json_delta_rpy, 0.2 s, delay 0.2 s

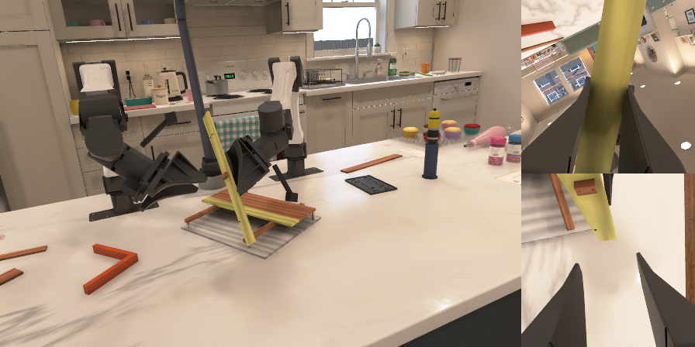R 481 -163 183, 29 72 -64, 76 23 60, 49. L 477 -74 140, 38 -89 -26, 78 15 61, 31. Camera 1169 -317 412, -88 38 -30, 41 91 -7

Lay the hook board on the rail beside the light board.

{"right": {"position": {"x": 10.6, "y": -38.4, "z": -14.8}, "rotation": {"roll": -5.9, "pitch": -1.9, "yaw": -1.6}}, "left": {"position": {"x": -4.6, "y": -5.4, "z": -1.7}, "rotation": {"roll": 10.8, "pitch": -1.1, "yaw": 0.7}, "grip": 0.35}}
